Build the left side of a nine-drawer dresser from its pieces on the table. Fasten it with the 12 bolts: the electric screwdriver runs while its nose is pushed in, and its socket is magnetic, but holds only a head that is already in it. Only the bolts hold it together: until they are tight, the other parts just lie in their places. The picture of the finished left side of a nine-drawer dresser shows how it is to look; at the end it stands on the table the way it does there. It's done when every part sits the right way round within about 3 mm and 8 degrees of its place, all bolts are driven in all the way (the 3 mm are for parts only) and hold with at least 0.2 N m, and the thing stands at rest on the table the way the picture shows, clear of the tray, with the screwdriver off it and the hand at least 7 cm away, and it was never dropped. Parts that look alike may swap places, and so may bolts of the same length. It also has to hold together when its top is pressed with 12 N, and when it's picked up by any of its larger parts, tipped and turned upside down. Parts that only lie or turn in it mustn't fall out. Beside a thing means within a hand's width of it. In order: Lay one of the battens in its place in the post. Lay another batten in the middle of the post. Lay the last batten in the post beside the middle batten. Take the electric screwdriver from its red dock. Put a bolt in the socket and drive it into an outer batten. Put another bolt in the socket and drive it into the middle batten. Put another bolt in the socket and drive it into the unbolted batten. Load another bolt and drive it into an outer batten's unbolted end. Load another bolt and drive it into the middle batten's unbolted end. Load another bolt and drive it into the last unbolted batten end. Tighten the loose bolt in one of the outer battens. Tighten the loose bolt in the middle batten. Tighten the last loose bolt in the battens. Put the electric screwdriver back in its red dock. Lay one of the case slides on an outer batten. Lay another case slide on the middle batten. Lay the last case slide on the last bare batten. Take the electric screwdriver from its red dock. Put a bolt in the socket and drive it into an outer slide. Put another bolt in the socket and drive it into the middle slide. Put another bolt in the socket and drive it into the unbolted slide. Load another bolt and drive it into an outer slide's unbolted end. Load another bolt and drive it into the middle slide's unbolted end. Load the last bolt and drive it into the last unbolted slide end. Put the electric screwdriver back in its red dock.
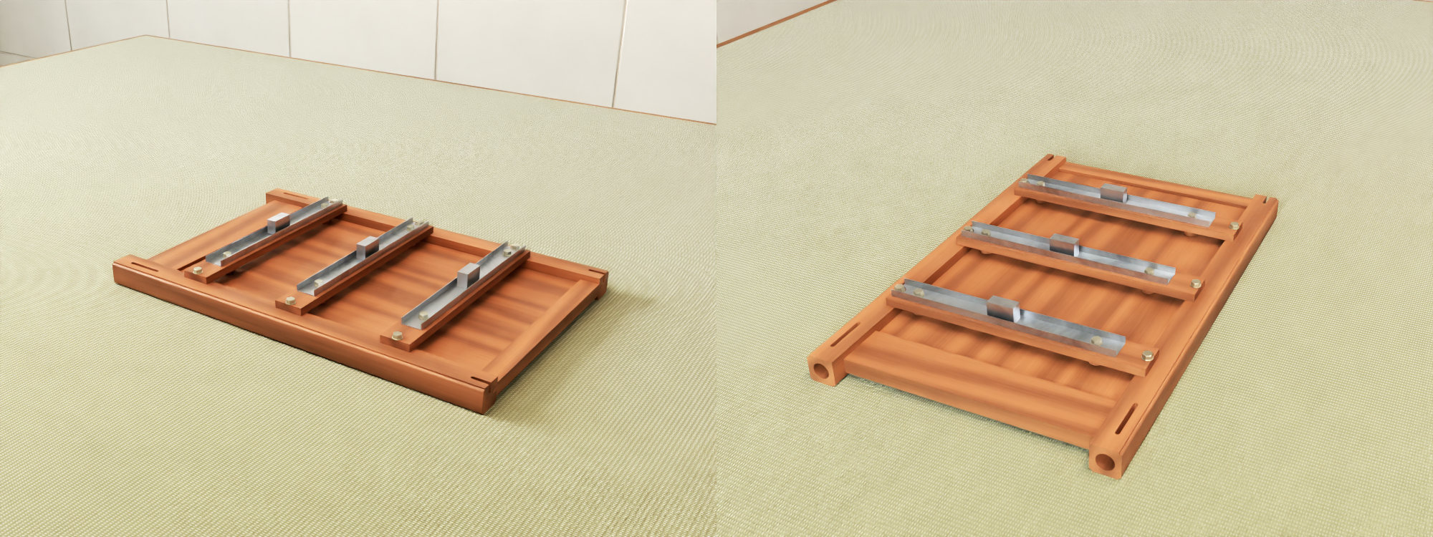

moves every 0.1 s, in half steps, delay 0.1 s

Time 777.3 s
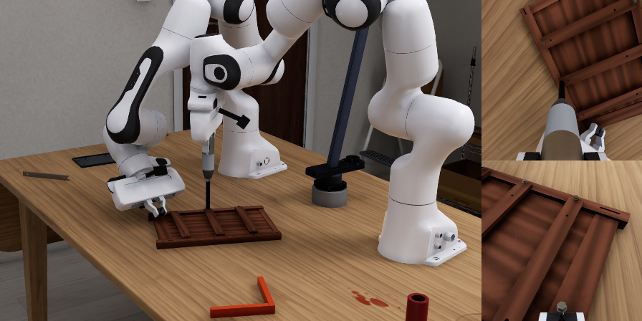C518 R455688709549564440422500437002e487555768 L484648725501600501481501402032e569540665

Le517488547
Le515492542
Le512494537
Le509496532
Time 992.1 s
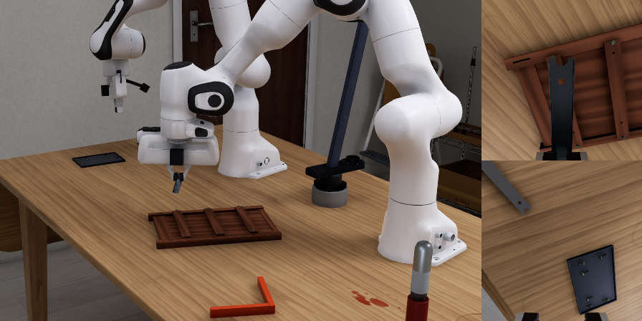C518 R406664879506598479536479409034e471539827 L466668706500600501600500505007e562551705

R563520583514456510500 L499562504500478500500
R569522577516456511500 L499542504500488500500
R571522571516456509500 L500524500500494500500
R568522560513460506500 L500510500
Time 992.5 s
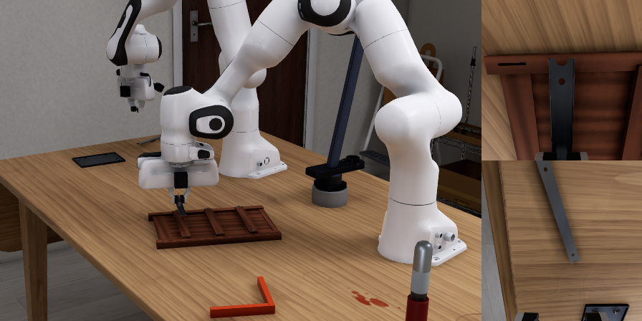C518 R420668897503600491566492425034e471539833 L466680707500600500598500520007e558556708

R558520549511468505500
R546516535510476503500
R531510522508484502500
R517504511504492501500
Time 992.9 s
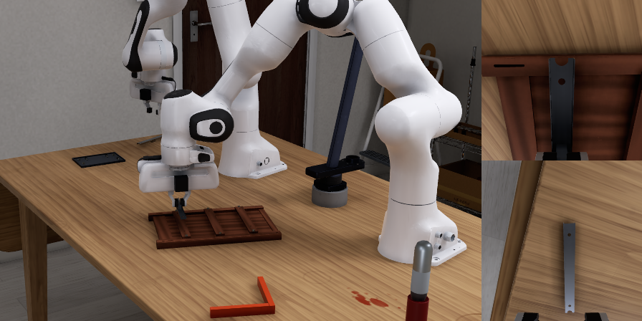C518 R432672907500600499582499443034e472539836 L466681707500600500598500520007e558557708

R507502504 L500500500500498500500
hold
hold
hold
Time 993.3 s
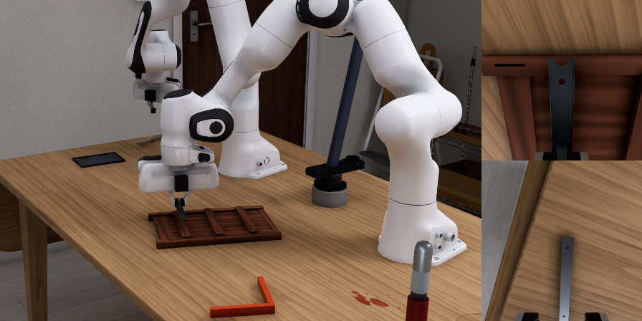C518 R433673907500600500583500444034e472539837 L466681707500600500598500521007e558557708

hold
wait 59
R497504497 L501502496
R494510492500500500494 L503508490
R491518483e478508491 L505516483498500501500
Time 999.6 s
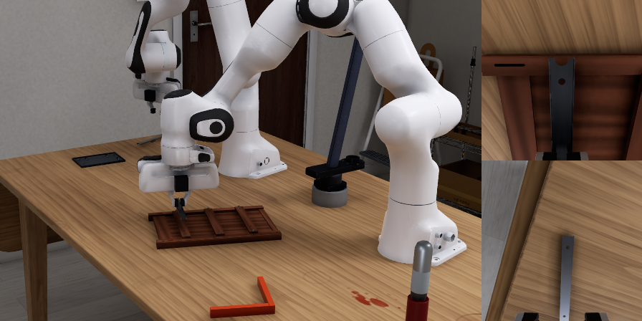C518 R433673907500600500583500444034e471540837 L466681706500600500598500521007e557557708

R487526473500502500500 L504520478
R480538463 L504520480498500501500
R477546458500502500500 L505518485498498499500
R476552455500502500500 L502516492
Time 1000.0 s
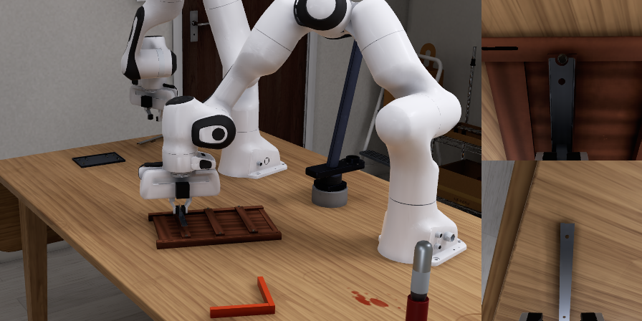C518 R429680901500600500582500443028e464543835 L467685702500600498598501521007e556558708

R477550460 L499512496
R482546470500502500500 L498508499
R487540480 L500504500
R493530488 L500504500
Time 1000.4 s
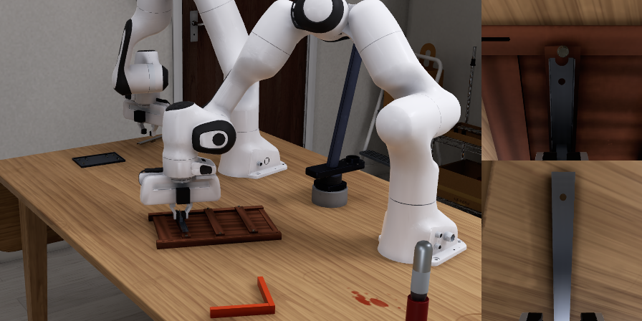C518 R425690893500600500581500442028e456549835 L467688702500600498598501522007e555560709

R495520494
R498512499 L501502502
R500506500500500500472 L501502504
R500502500
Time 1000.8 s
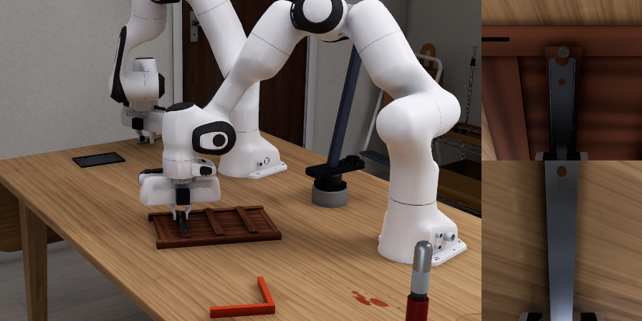C518 R424694892500600500581500442028e454551836 L467688702500600498598501522007e555560709

L499502502
L499500502
hold
L499500502
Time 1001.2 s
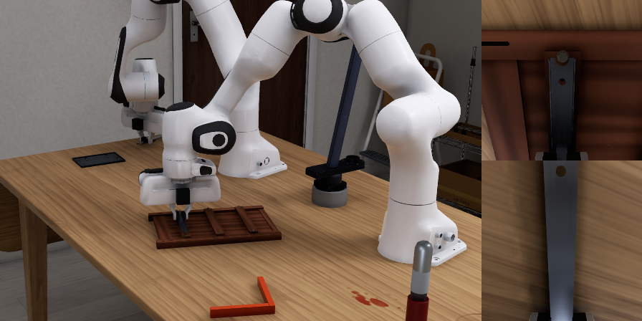C518 R424694892500600500581500442014e454551836 L467688702500600498598501522007e555560709

hold
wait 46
L500502500500500500515
R500498500 L500502500500500500509
R499494502 L500500500
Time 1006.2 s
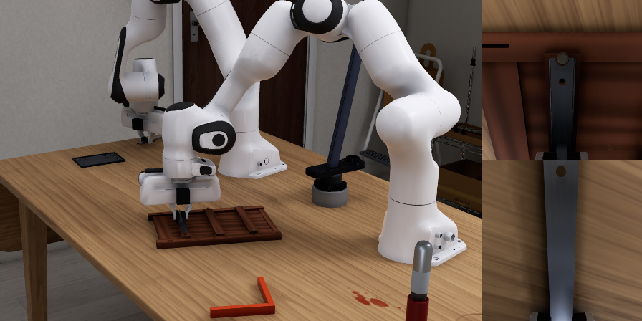C518 R424694892500600500581500442014e454551836 L467688703500600498598501522014e554560709

R500484500 L500498500
R503472497498500499500 L500494500
R503458482496498499500 L500484500
R505452468495496496500 L500472500500500500506
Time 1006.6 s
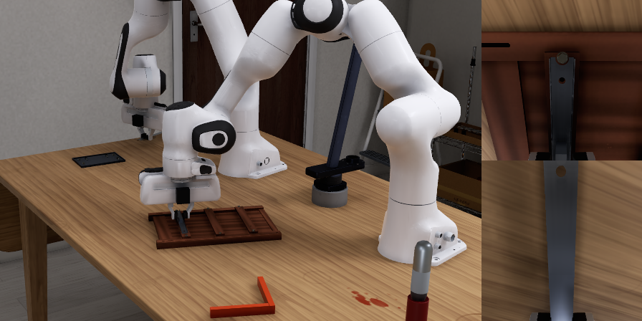C518 R425688890500600499582499442014e459546834 L467686702500600498598501522016e555559709

R509452448492492493500 L501462496503500503500
R514456431486490492500 L504458493507498506500
R511462416484488491500 L505458489512494508500
R505468406481486488500 L506458487518492510500
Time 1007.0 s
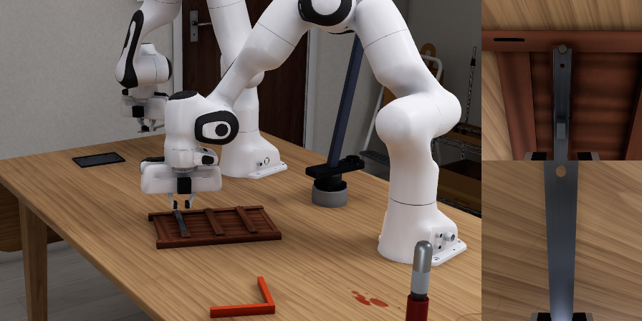C518 R427679876506599491585490449014e473538830 L468678701496600503597503524022e560553704

R495474398479486487500 L507466483523490513500
R487476398478486489500 L508472481527490514500
R480478394478486491500 L508478479529490515500
R476480393478484491500 L507478477529490515500
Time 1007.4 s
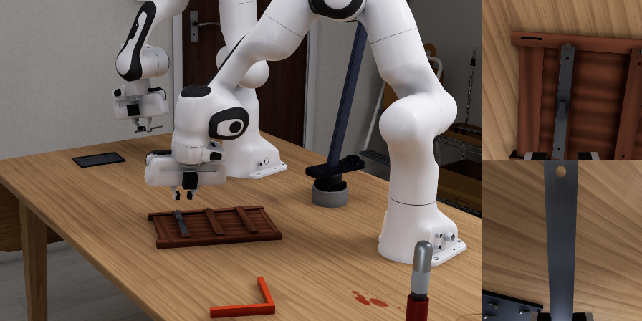C518 R425674855516596477589476460014e482534829 L470671697484596521594509532022e563546694

R476484393475484493500 L508482479530490513500
R478486393471484491500 L508482479531490514500
R482484392469484491500 L508480479531490514500
R487480390469484491500 L509478478532490512500
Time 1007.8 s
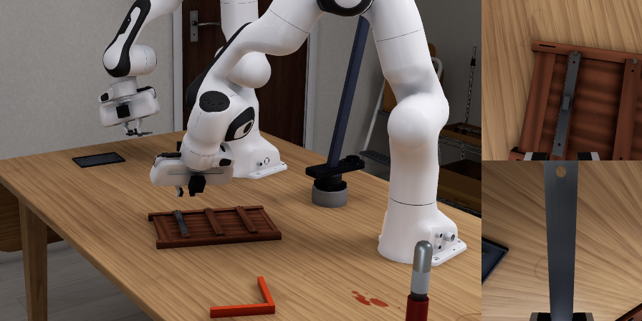C518 R421671832526589462590464477014e481535825 L471667693472587540591511541022e565543685

R495476392469486493500 L510478480532492512500
R502476394469486493500 L511478478532492512500
R509476392468486495500 L509476478533492510500
R514476389466486494500 L509476476533492510500
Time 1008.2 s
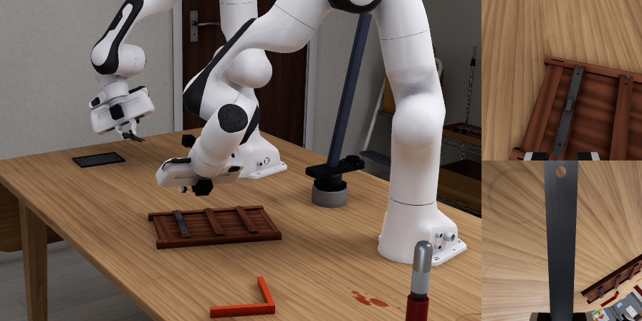C518 R421666809536577448590456496014e480535822 L473662689461573556587509549022e569540679

R521472394466488496500 L511478478533494510500
R529470396466488496500 L511478478533494510500
R539470399468490497500 L511478478534496510500
R546474401472492496500 L511478476535496508500
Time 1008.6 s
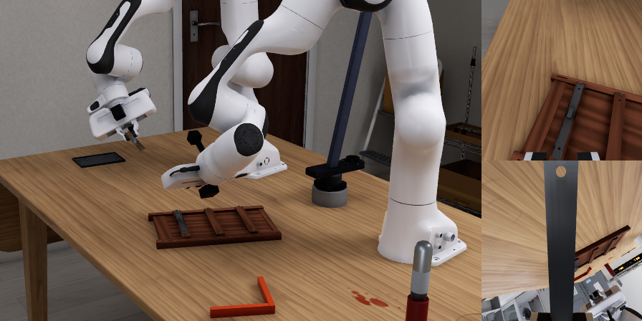C518 R428660787544563435588454515014e481534819 L475657684453554569584503555022e570539674

R551476405476494497500 L511478476535496508500
R557482408478494498500 L511476478535496508500
R560484411480496498500 L513478479535498508500
R563486414482496499500 L513478477535498508500e481510486
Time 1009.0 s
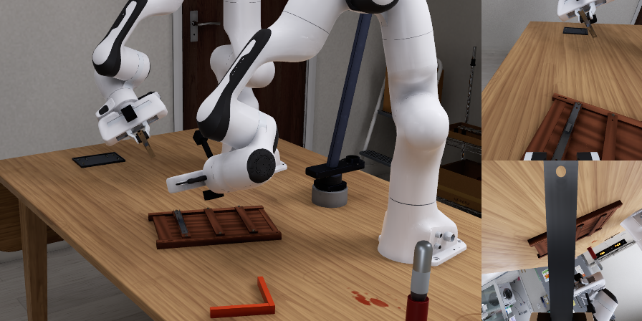C518 R440656767548551429586456527014e486533818 L478652679447533578582495557022e569540669

R564488417484496499500 L511478478533498508500
R563488414483496501500 L506480485531500507500
R554484412479498500500 L499484498525500507500
R542480408477498499500 L493490508519500506500
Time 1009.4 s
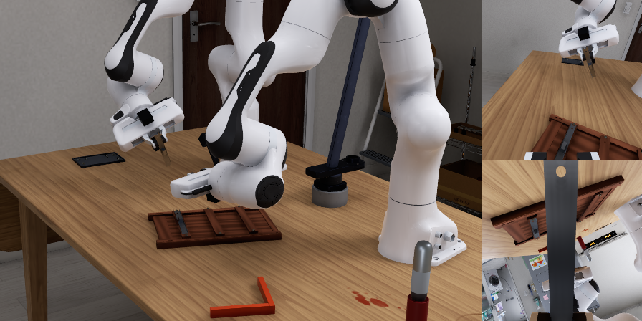C518 R453653749551541425584459535014e490532816 L479648676444512582581488557022e566542666

R532478405475496499500 L489494517514502502500
R525476403473496498500 L486498519508502500500
R522474400471498498500 L488498519504500501500
R520474397469498499500 L491500516
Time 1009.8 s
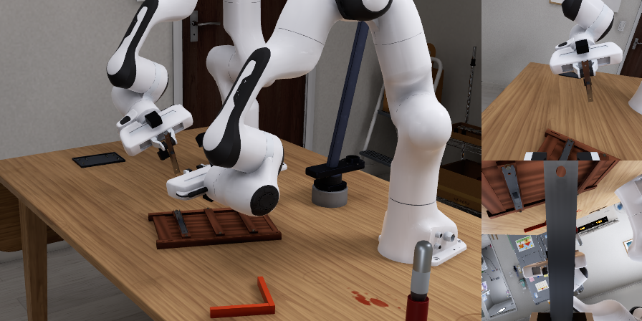C518 R460647729554527420583466545014e487534808 L476647680445506583582485555022e563543667

R521476396469498499500
R521478394471500500500
R521478394471502500500e488522442 L500500500
R520478397471502500500
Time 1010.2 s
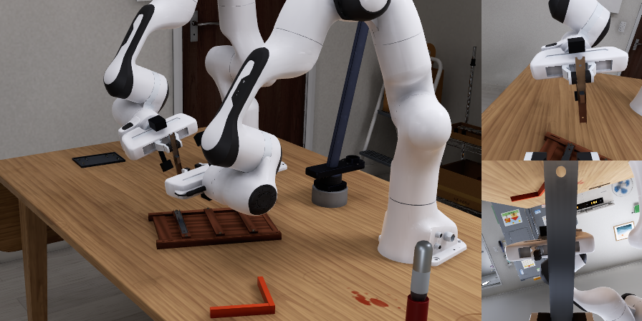C518 R465642707556509418581476553014e483538797 L475647681444506583582485556022e563544667

R518482413475502499500
R514484431480502498500
R509490450485502500500
R505494468490502499500 L500500500
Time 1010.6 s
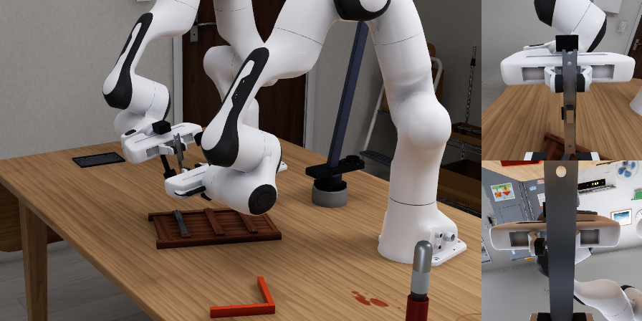C518 R468639692557497418581484556014e481542789 L475647681444506583582485556022e563544667

R501498484
R500500494498502499500
hold
hold
